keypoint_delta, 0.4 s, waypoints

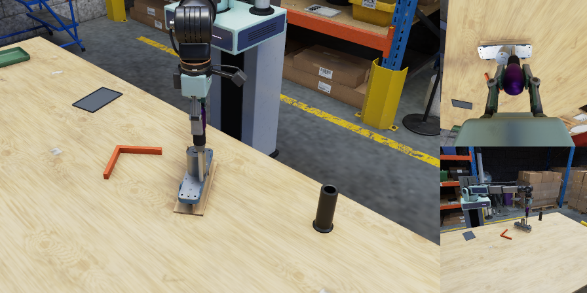R -46 532 835, 2 100 0, -16 1 -99, 34. Base. Camera 753, 0 58 81, 100 0 0

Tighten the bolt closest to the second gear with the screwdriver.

R500501500495499466505499534 B500500500
